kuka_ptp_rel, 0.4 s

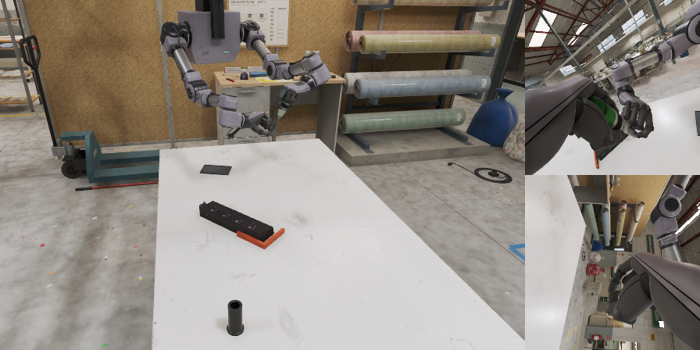R joints 44 -4 55 71 -87 -139, 649 3 269, 55 66 -51, -65 72 24, 0, tips 15 41 108, 21 51 110, 5 45 63, -12 43 56, -28 40 51. L joints 59 -2 53 64 -99 -63, 648 50 382, -8 -45 -89, -8 89 -44, 28, tips 15 -20 124, 22 -64 125, 5 -63 124, -12 -43 56, -28 -40 51. Torso joints 563. Base. Camera 1936 -821 831, -76 46 -45, 51 86 2

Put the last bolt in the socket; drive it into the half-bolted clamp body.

R: PTP_REL {A1 -0.06, A2 0.01, A3 0.10, A4 0.00, A5 -0.02, A6 0.04}
R: GRIP(0.3)
R: SET_thumb({thumb_x 0.5, thumb_y -1.4, thumb_z 0.6})
R: SET_index({index_x 1.0, index_y 0.7, index_z 1.0})
R: SET_middle({middle_x 0.0, middle_y -1.0, middle_z 2.6})
R: SET_ring({ring_x -0.1, ring_y -1.2, ring_z 1.4})
R: SET_little({little_x -0.2, little_y -1.3, little_z 1.4})
L: PTP_REL {A1 -5.70, A2 -0.53, A3 10.79, A4 -3.69, A5 3.93, A6 13.74}
L: GRIP(13.7)
L: SET_thumb({thumb_x 0.1, thumb_y 1.1, thumb_z 0.0})
L: SET_index({index_x 0.0, index_y -1.0, index_z 0.0})
L: SET_middle({middle_x 0.0, middle_y -1.0, middle_z 0.0})
